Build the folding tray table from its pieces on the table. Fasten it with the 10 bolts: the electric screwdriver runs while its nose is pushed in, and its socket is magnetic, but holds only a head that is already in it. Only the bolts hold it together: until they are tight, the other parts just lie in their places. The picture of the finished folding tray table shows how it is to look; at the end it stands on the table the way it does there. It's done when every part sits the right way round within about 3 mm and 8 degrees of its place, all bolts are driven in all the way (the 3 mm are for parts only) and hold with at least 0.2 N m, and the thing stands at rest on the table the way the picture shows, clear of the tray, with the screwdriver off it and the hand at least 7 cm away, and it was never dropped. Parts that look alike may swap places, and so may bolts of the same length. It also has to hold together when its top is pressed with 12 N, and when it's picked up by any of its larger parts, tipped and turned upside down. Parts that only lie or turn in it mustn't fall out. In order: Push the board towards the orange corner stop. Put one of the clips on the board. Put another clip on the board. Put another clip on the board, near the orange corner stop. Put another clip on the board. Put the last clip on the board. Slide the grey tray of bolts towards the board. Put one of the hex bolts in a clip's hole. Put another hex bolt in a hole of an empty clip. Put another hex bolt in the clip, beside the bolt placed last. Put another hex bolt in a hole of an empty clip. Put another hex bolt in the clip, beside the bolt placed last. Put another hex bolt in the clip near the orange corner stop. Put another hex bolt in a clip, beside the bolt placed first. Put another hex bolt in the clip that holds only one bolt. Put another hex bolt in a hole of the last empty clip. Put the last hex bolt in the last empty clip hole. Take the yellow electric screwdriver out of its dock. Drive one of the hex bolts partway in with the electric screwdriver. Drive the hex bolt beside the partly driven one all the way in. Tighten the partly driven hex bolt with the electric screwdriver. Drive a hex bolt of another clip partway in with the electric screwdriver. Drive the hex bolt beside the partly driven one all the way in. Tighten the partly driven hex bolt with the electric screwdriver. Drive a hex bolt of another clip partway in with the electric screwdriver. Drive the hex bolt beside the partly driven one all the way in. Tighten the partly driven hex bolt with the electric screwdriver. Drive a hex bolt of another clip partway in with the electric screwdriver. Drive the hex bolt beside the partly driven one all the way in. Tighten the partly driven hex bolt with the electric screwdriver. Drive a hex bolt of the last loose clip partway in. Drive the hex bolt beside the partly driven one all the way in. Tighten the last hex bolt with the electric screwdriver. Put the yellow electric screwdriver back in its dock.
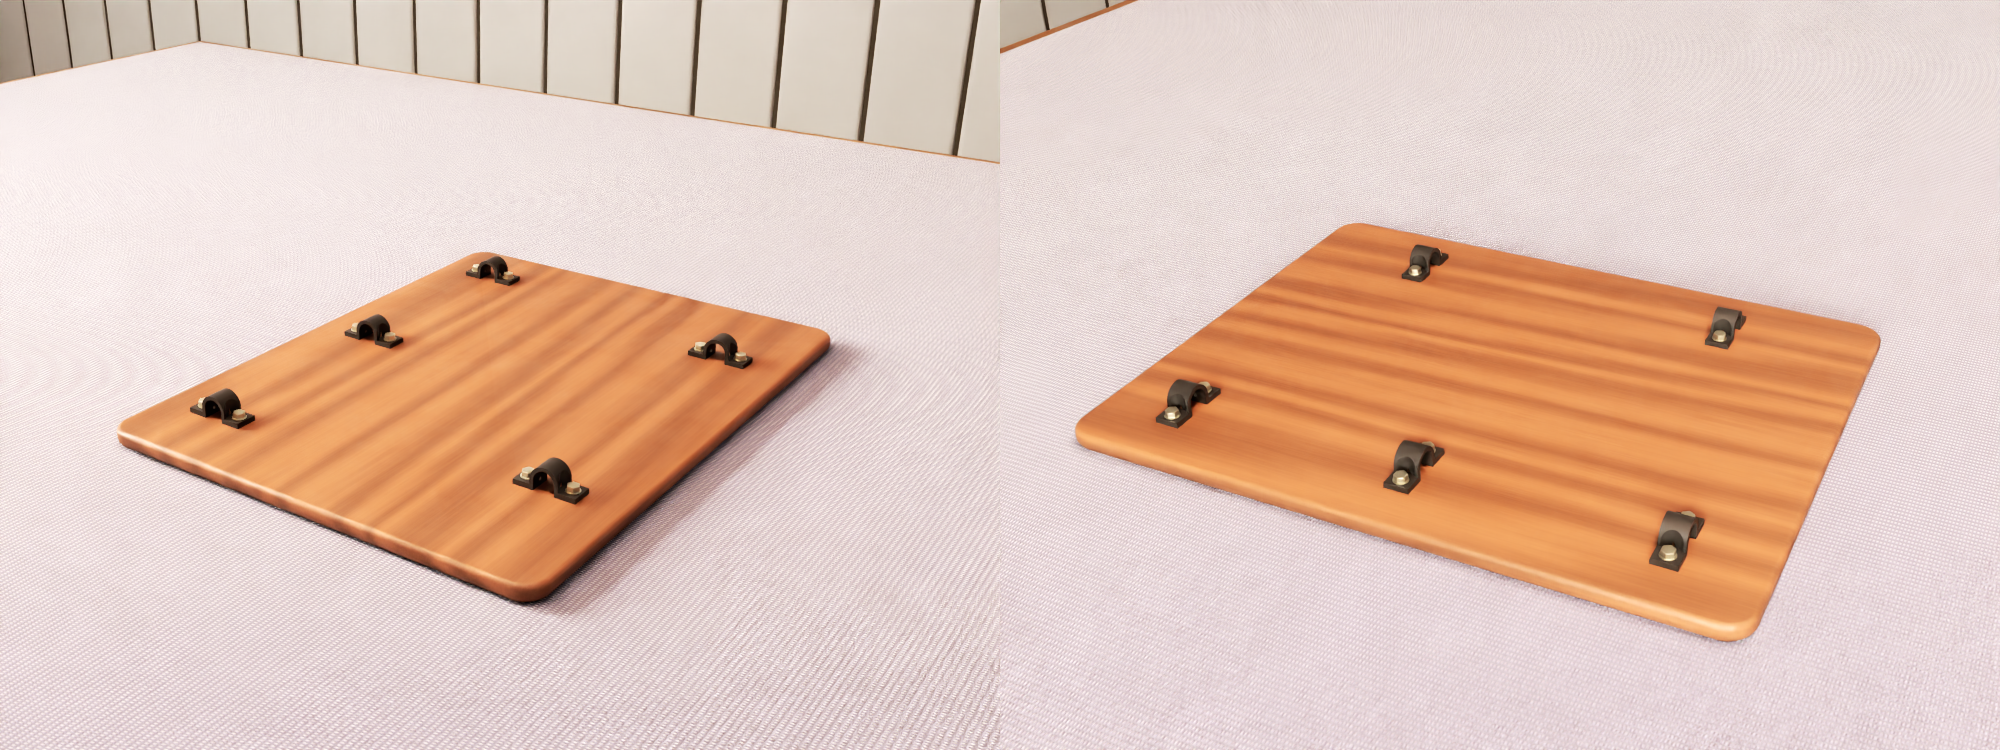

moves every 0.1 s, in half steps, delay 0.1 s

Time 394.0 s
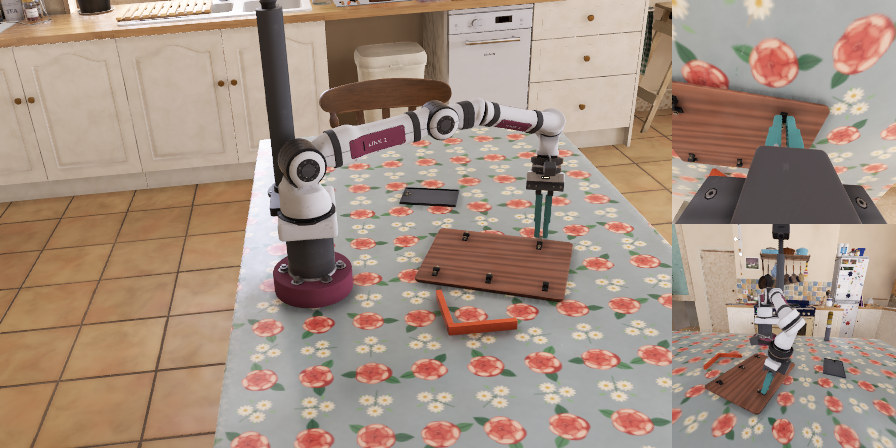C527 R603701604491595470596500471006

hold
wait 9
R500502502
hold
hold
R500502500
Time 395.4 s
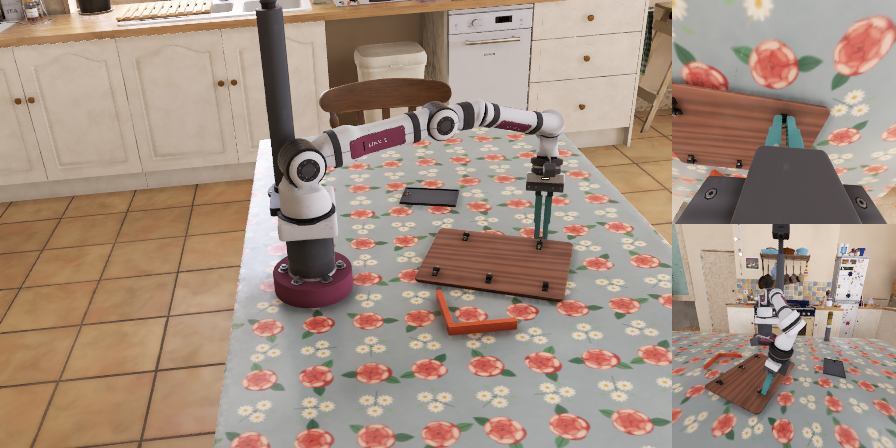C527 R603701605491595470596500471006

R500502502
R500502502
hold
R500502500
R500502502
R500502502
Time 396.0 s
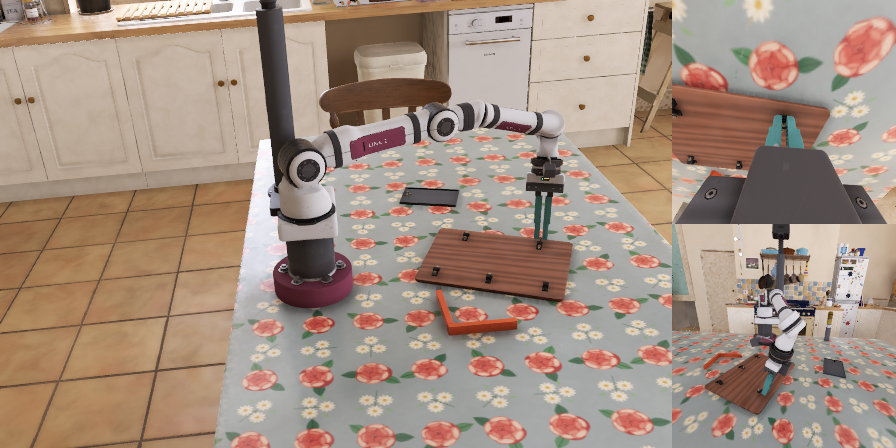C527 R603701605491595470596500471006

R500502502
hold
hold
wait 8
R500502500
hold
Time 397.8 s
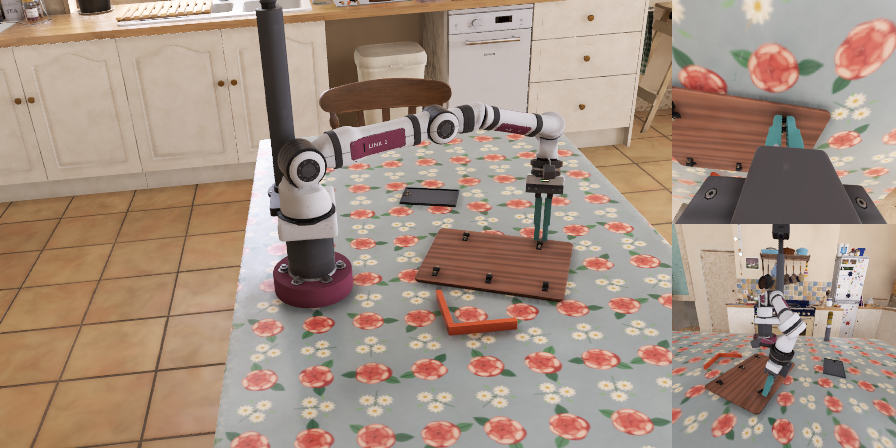C527 R603702605491595470596500471006

hold
R500502502
R502502502
R502504500
hold
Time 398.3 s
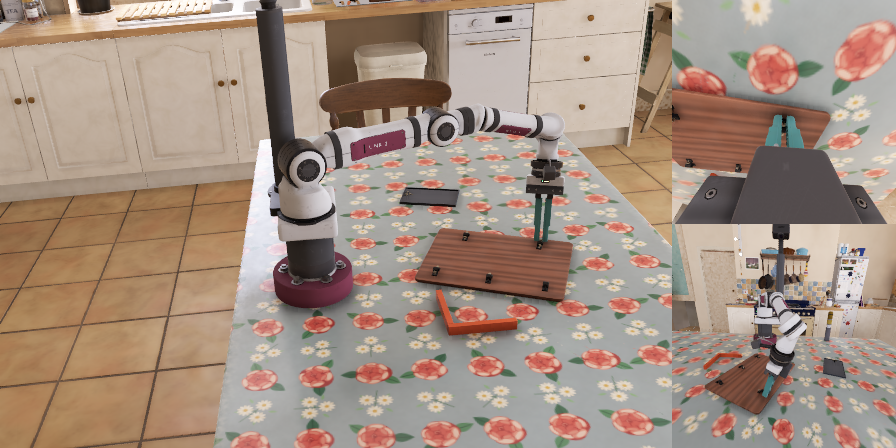C527 R604703605491595470596500471006

R500502500
hold
hold
hold
hold
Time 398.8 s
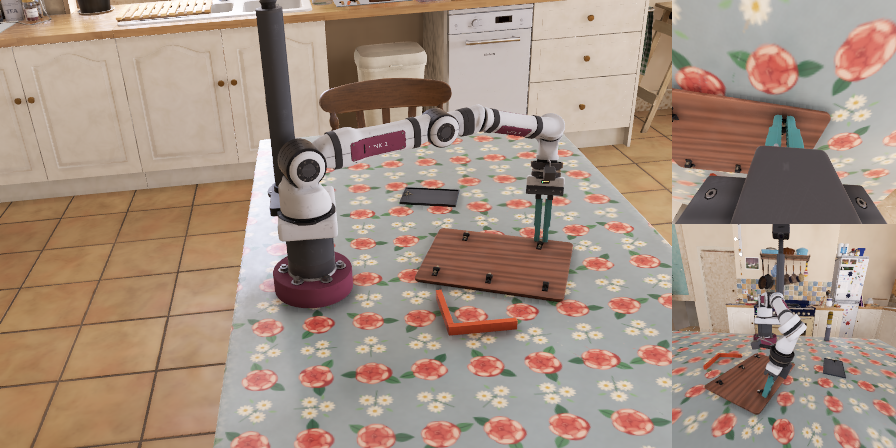C527 R604703605491595470596500471006

hold
hold
hold
hold
hold
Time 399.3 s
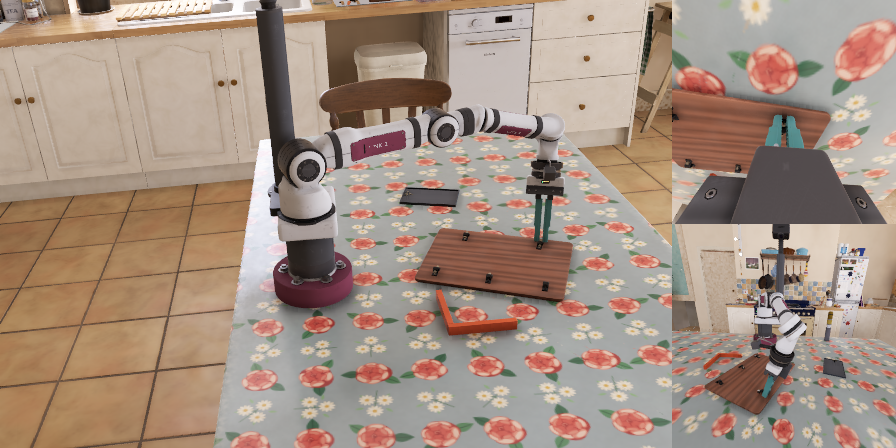C527 R604703605491595470596500471006

hold
hold
hold
hold
R500500500
hold
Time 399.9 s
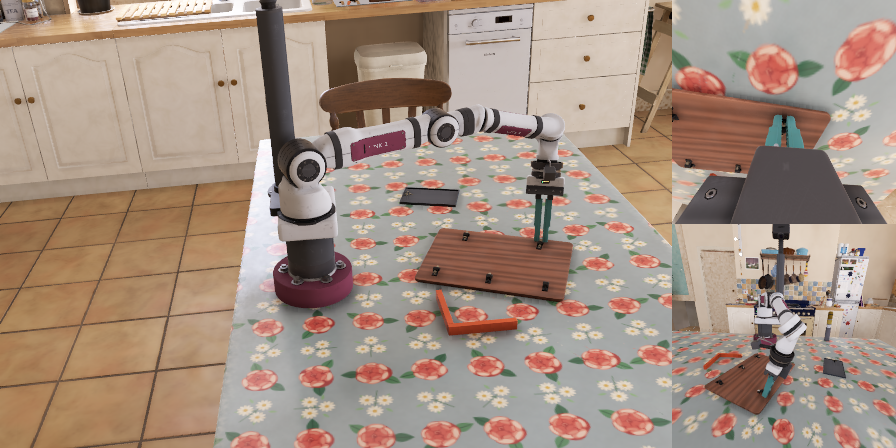C527 R604703605491595470596500471006

R500498500500500498515
R500498500500500498504
hold
hold
R500500500
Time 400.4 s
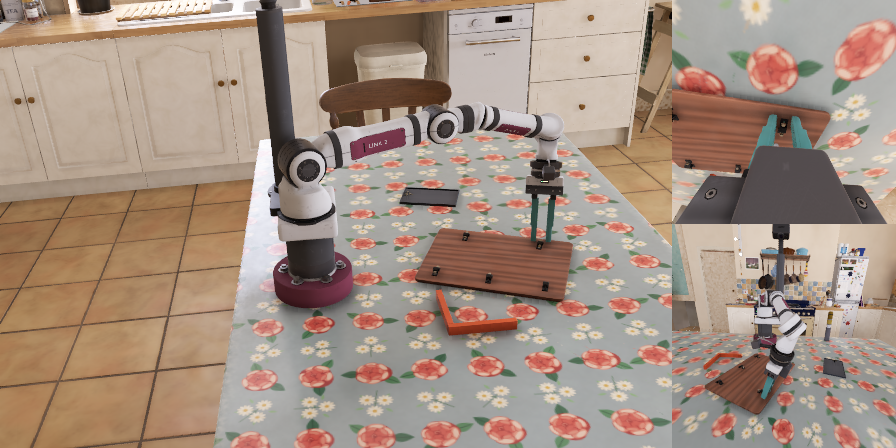C527 R604703605492595470596499471018

R500502500
hold
R500502500
R500500500
R500496500
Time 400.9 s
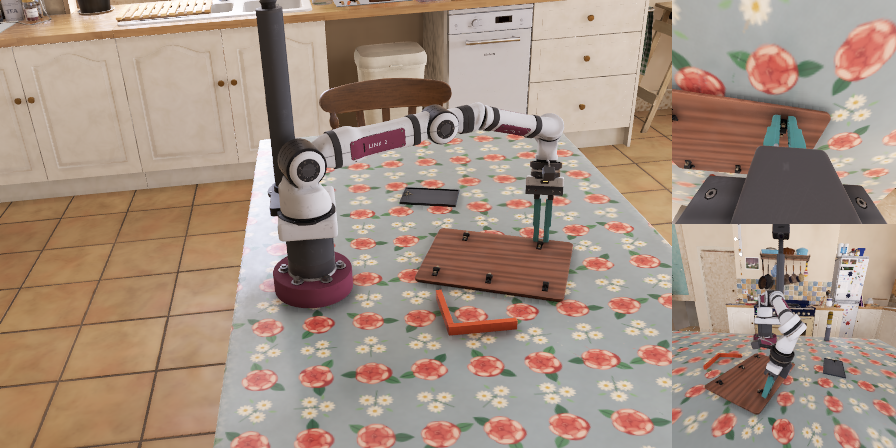C527 R604703605492595470596499471010

R500490500
R500486500
R500482500
R500484500
R500486500
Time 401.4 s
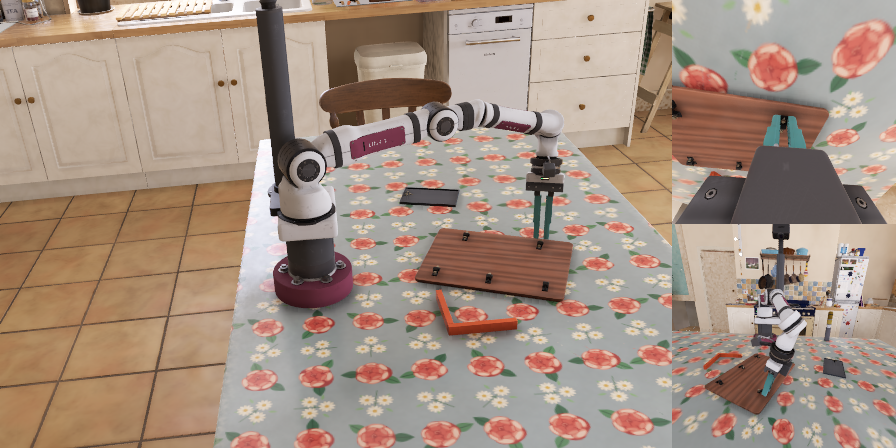C527 R604701605492595470596499471010

hold
hold
hold
hold
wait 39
R498498502
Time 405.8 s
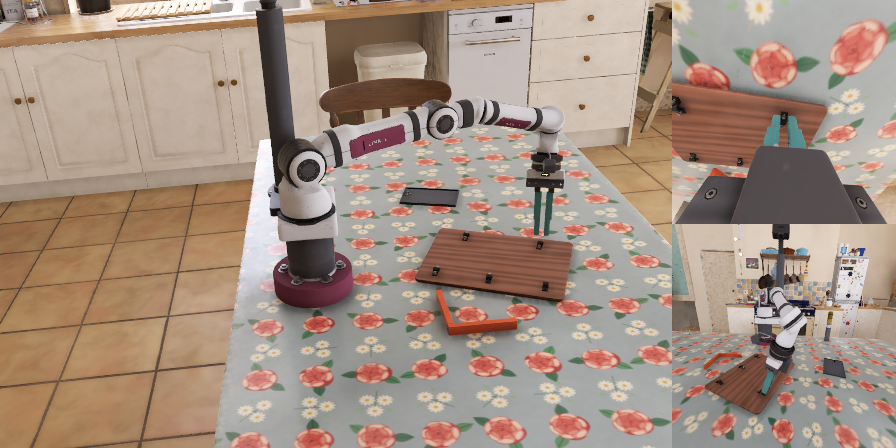C527 R604699605492595470596499471010

R497496507500502500500
R497494513500506500500
R490490529502514500500
R479486549506522499500
R468488574507530496500
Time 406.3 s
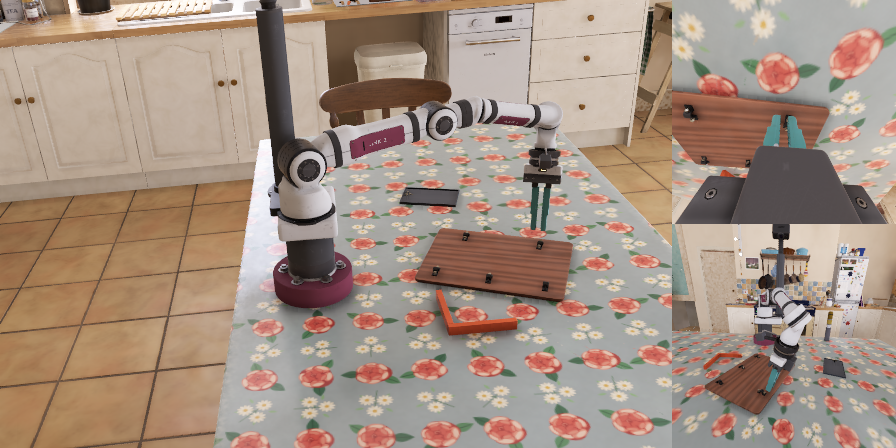C527 R602697610490595472593499464010

R460492592507536496500
R455492599507540496500
R455492599509544496500
R449490600509544494500
R443492599509544494500
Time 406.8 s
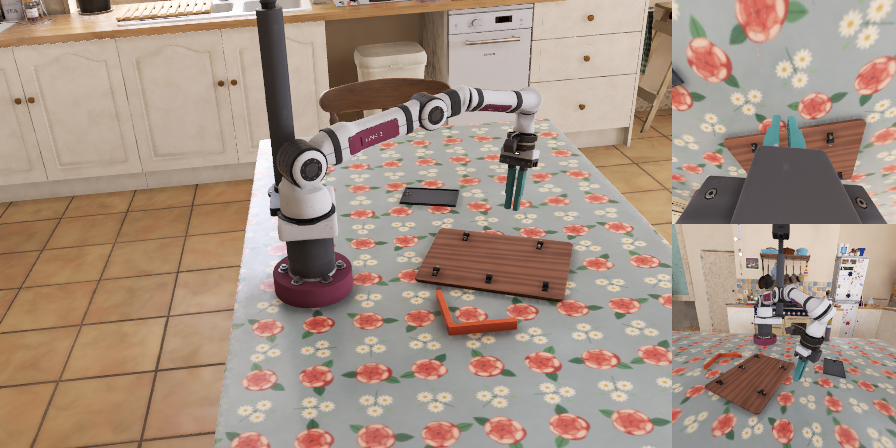C527 R589694636487598483573498432010

R436494597509544494500
R431498592509544492500
R423502585507544493500
R420504580507544493500
R421504573506544491500
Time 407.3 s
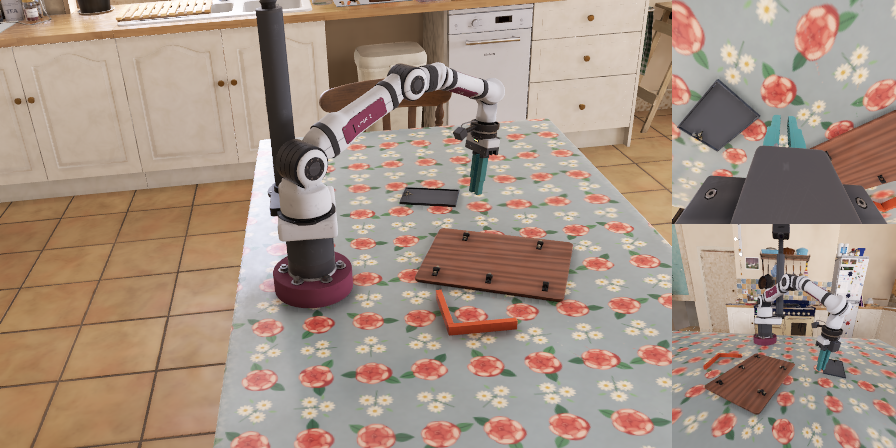C527 R573694657489599493544499410010

R423506571504544491500
R418508570504544491500
R414510569504542491500
R416514560503540493500
R423516551503538493500
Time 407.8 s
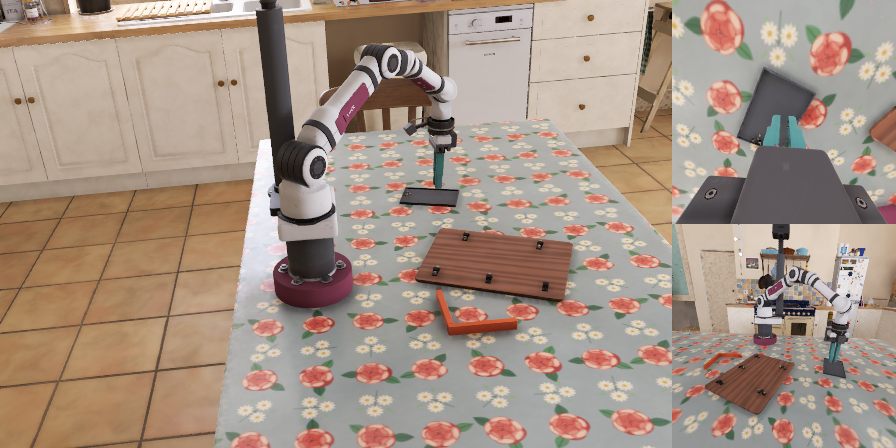C527 R551696676496600500506500400010

R436518538501530494500
R450520526501522496500
R470522514502514500500
R485522507502506500500
R494516501
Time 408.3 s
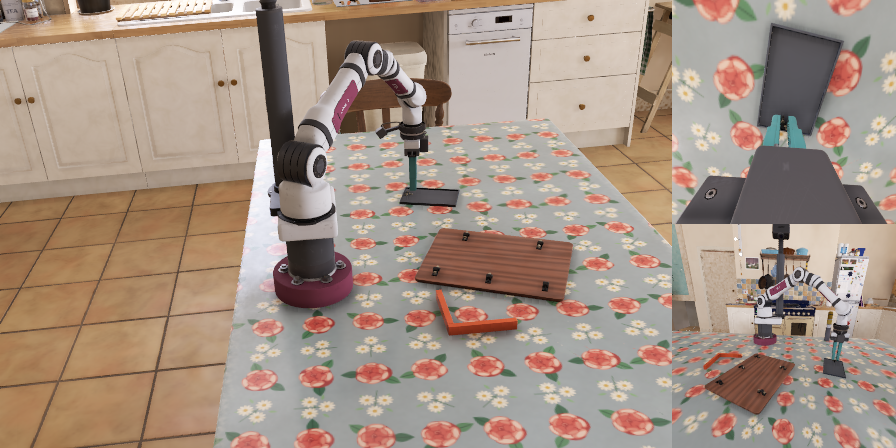C527 R538702683500600501484501401010

R498510500
hold
hold
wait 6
R502502500
hold
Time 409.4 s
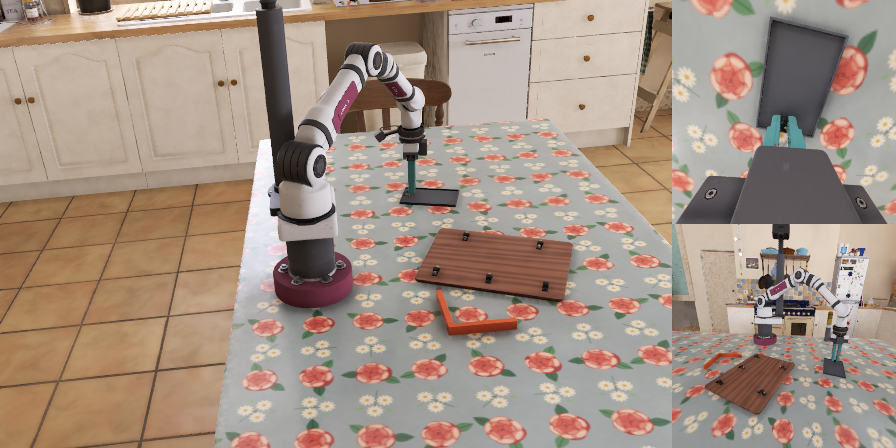C527 R537703683500600501485501401010

R502504500
R500506500
R500508500
R500508500500498500500
R500508502
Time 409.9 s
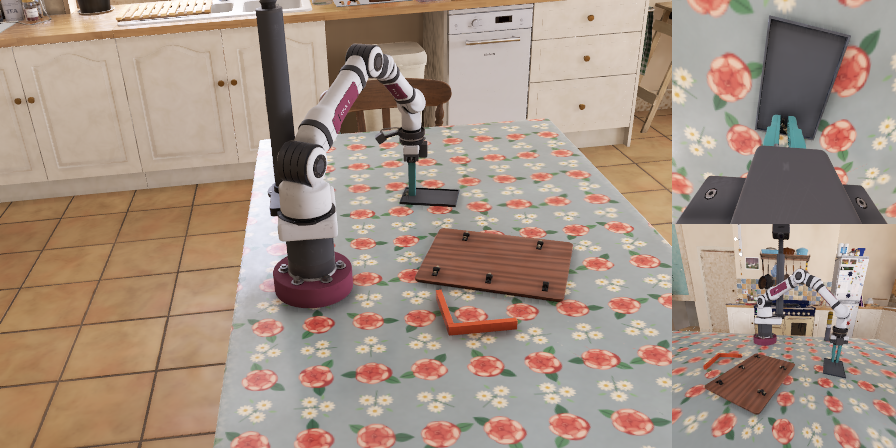C527 R538705683500600501485501401010

R498508502
R498508500
R500500500
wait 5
R500500500500500500490
hold
hold
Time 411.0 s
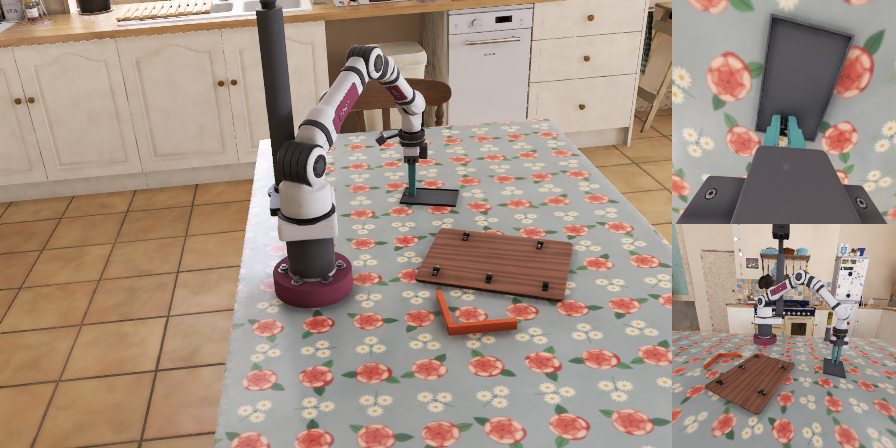C527 R538706683500600501485501401010

hold
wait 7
R500498500
R500496500500502500500
R504492497500506500500
R513490491500516500500
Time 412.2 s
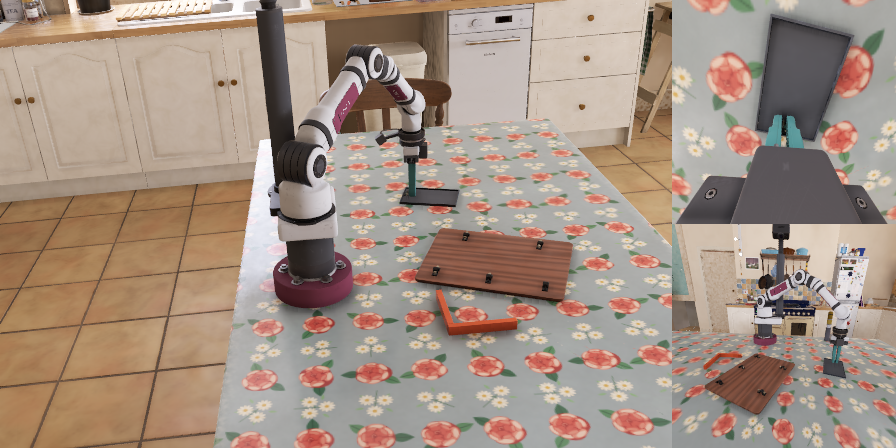C527 R538705683500600501485501401006

R518492488500524500500
R522496487500528500500
R518500490500524500500
R513506491500516500500
R507508494500510500500
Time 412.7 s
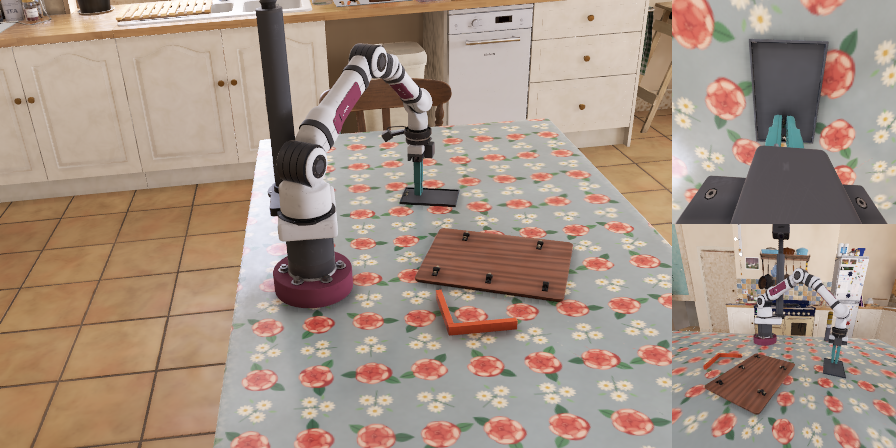C527 R542704681500600501466501406006

R502508498
hold
hold
R500500500
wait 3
R500500500500500500515
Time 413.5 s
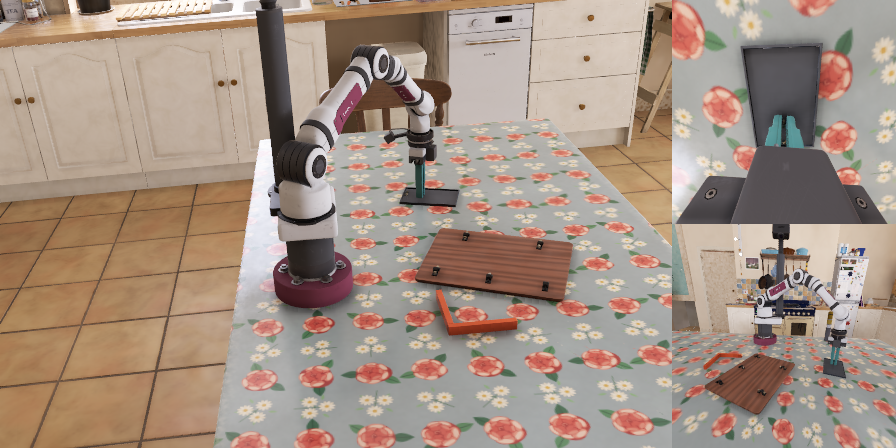C527 R543705680500600501462501407006

R500500500500500500504
hold
hold
hold
hold
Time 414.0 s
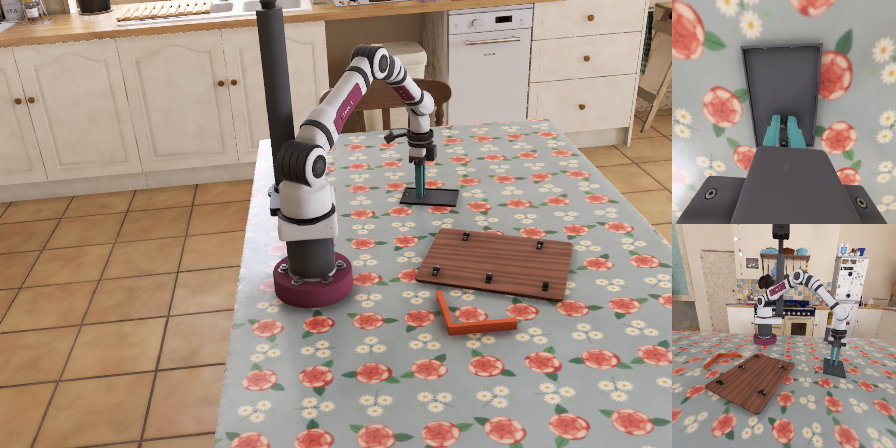C527 R543705680500600501462501407010

R500498500
R500496500
R500492500
R500488500
R500488500
R500490500
